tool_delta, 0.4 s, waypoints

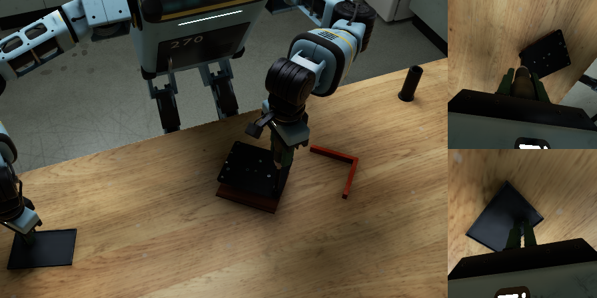R -477 1003 570, -1 100 0, -88 -1 47, 8. L 117 793 653, 0 100 0, -42 0 91, 35. Camera 1022, -1 77 64, 100 1 0

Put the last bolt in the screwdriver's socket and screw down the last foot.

R500500505500500500510 L500500499500500500465
